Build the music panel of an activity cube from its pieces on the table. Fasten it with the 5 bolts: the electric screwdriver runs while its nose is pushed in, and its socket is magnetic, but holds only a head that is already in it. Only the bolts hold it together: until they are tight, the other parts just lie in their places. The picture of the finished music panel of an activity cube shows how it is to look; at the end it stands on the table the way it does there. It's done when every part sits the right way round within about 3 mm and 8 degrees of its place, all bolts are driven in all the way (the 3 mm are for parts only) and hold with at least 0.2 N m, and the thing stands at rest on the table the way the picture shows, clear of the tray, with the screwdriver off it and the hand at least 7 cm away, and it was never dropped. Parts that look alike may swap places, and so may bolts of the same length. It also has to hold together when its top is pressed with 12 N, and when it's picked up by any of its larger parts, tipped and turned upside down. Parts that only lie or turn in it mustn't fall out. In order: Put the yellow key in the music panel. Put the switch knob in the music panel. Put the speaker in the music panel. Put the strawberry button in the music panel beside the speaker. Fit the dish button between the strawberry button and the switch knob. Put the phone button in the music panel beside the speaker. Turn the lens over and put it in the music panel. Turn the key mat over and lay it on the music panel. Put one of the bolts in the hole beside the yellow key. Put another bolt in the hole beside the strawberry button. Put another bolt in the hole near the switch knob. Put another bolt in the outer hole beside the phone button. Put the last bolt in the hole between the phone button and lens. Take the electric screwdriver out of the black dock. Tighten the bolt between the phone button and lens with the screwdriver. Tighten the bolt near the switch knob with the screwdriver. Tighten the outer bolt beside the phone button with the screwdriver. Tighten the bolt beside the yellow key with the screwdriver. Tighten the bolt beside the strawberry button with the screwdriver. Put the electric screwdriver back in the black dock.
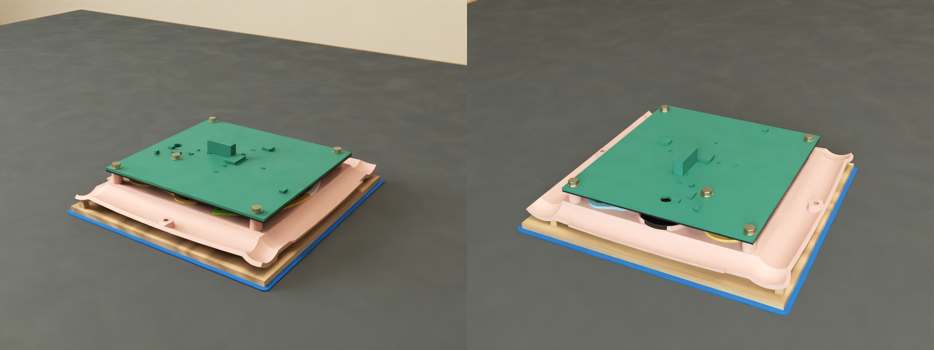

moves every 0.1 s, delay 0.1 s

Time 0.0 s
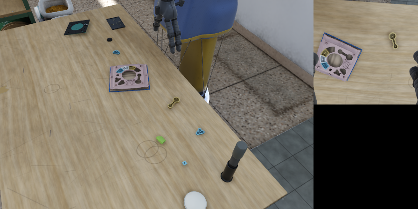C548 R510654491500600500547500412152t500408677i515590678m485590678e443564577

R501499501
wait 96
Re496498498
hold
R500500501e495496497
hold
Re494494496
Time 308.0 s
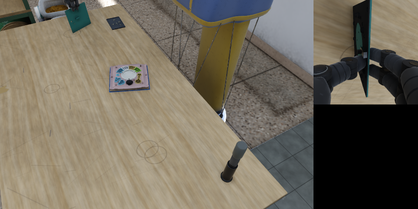C548 R364695636528590468567457439000t500490675i515511678m485513678e430589720

R499510506497508492500m500492497
R493510511m500489496
R489512515t500502500m500489496
R489514516500500500500e491501490
R489515515t500502499i500498499m500498499
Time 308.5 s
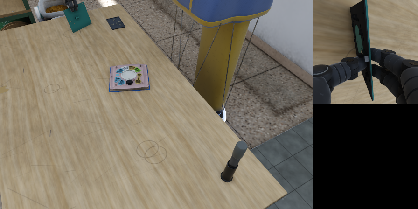C548 R361700641534585459554447435000t500491674i515511678m485513678e428592718

R489512513i500499499m500504501e490501488
R491515512t500501498i500500499m500505501
R491519512t500502499i500499500m500503501
R492521511t500501499i500499500m500503501
R494519508t500501499i500501500m500503500
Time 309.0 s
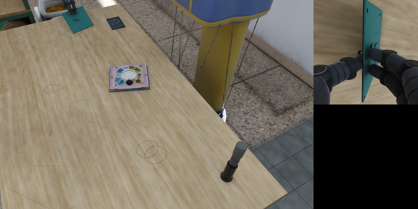C548 R355710649534584459554446435003t500488675i515513678m485516678e424593713

R497517507t500494499i500507499m500506500
R498516505t500497500i500503499m500499500
R499513503t500490500i500508499m500504500
R499510502t500492501i500504500m500501500
R500506502501500502500t500488500i500507500m500506499
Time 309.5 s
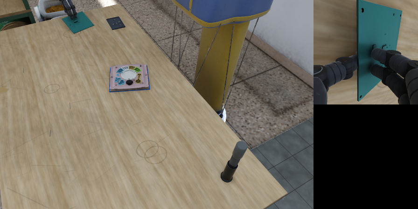C548 R352720652535584459554446435015t500481676i515519678m485519679e421597708

R501504502502500502500t500492501i500503501m500503500
R501502501504500503500t500489500i500506500m500507499
R501500501507500506500i500504500m500505500
R500499501508501508500t500489500i500507500m500509500
R499499502509501508500i500504500m500505500e504494505
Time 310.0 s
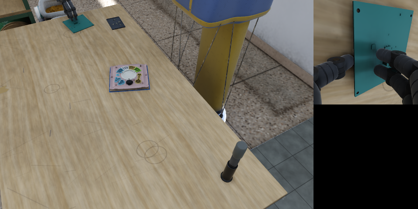C548 R351723653530589465557454432036t500468676i515527678m485526678e423597710

R498499502508500507500t500487500i500508500m500508500
R499500502507500506500t500493501i500505500m500505500
R498499504506500505500t500498501i500506500m500506500
R496497507505500504500t500499502i500503500m500503500
R497493505505500505500t500501501
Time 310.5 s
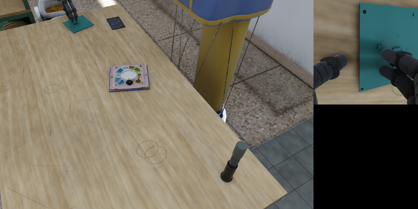C548 R349723655518596478561471426055t500458676i515536678m485536678e426594714

R501487501507500506500t500503500
R506482495509500508500
R510479489510500508500
R509484490507500506500
Rt500501500
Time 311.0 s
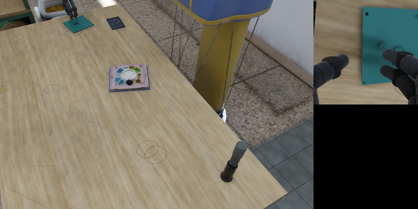C548 R350717655506599492563490423054t500460677i515537678m485537678e429590718

R501498500501500500500
R501499500
hold
hold
hold
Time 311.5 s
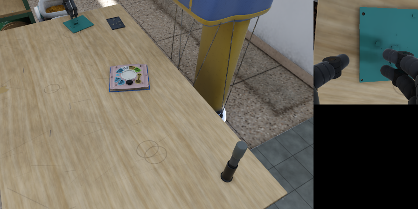C548 R351716654504600495564493423054t500461677i515537678m485537678e429590718

hold
hold
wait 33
Rt500497501i500504501m500504501
Rt500484504i500517504m500517504
Rt500469505i500536504m500536504
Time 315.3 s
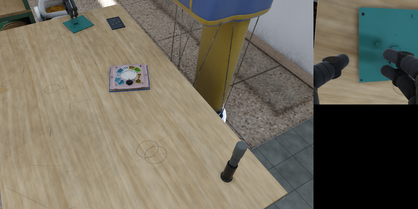C548 R351716654504600495564493423058t500459677i515539679m485539679e429590718

Rt500456500i500540500m500540500
Rt500464496i500535496m500536496
Ri500521495
Rt500490497
Ri500504499
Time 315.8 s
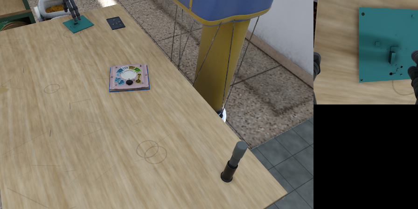C548 R351716654504600495564493423152t500411678i515588679m485589679e429590718

Rt500498499
hold
hold
hold
R501493499
R501487499
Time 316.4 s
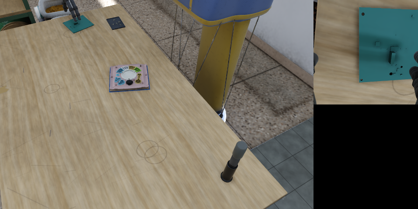C548 R351716654504600495564493423152t500408676i515591678m485590679e429590718

R501488500
hold
hold
hold
hold
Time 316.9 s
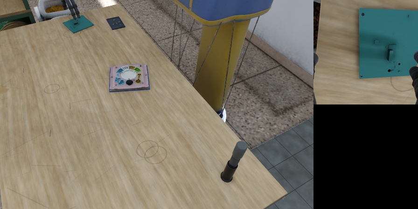C548 R351712654504600495564493423152t500408676i515591678m485590679e430589719

hold
hold
B500499500
B500493500
B500485501
B500477501
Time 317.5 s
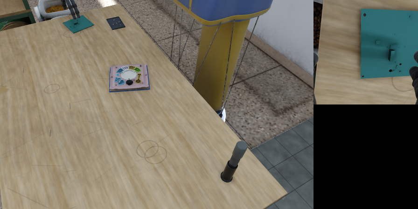C548 R350712656504600495564494423152t500408676i515591678m485590679e429589720

B500471501
B500467501
B500466501
B501466501
R502497498 B501470501
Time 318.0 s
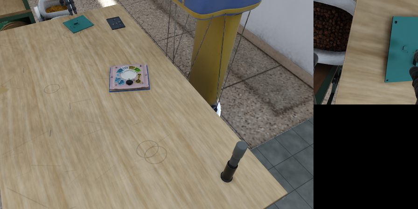C548 R341713670504600495564493423152t500408676i515591678m485590679e421589734

B500476500
B500484500
B500492500
hold
hold
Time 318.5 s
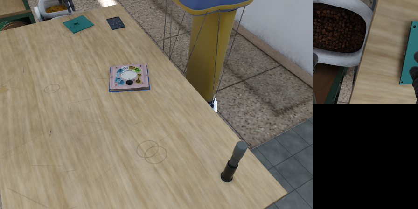C548 R336712678504600495564493424152t500408676i515591678m485590679e415589743

hold
hold
hold
hold
hold
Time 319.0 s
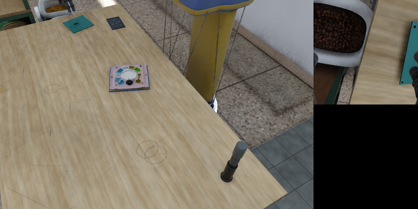C548 R336712678504600495564493423152t500408676i515591678m485590679e415589743

hold
hold
hold
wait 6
R502498499500499500500t500501500i500499500
R503498497500495500500t500506502i500496501m500497501
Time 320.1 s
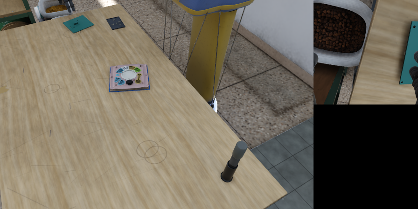C548 R336712678504600495564493423152t500408676i515591678m485590679e415589743

R503498495500489500500t500512504i500491503m500492503
R504499493500483500500t500521506i500484505m500483505
R506499491500478500500t500523506i500482505m500482505
R508499489500473500500t500524504i500481504m500481504
R509498487500468500500t500516501i500487502m500487501
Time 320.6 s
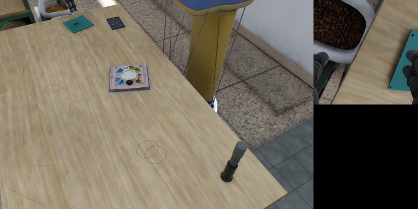C548 R338713675506600496581493442125t500428682i515576683m485576683e414589741

R509498485500467500500t500511499i500491500m500491500
R510498484500467501500t500507498i500494499m500494499e492497491
R510498485500467501500t500508497i500492498m500493498
R510497486500468500500t500509496i500491497m500491497
R509498486500468499500t500511495i500489496m500489496
